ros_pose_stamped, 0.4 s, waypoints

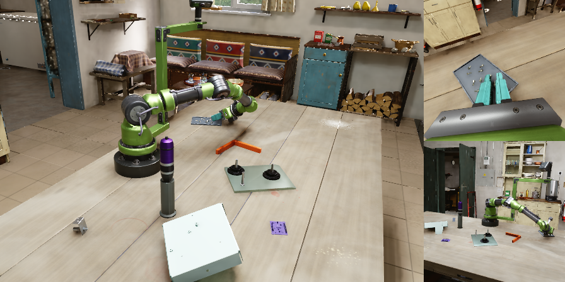R 57 558 781, -84 20 -51, 23 97 1, 12. Camera 668 -895 1361, -36 84 -41, 91 41 4
pose: {position: {x: 0.0572, y: 0.5576, z: 0.7812}, orientation: {x: -0.099, y: -0.862, z: -0.062, w: 0.493}}
gripper: {position: 0.0123}

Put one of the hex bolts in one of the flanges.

pose: {position: {x: 0.0574, y: 0.5577, z: 0.7817}, orientation: {x: -0.100, y: -0.862, z: -0.062, w: 0.492}}
gripper: {position: 0.0003}
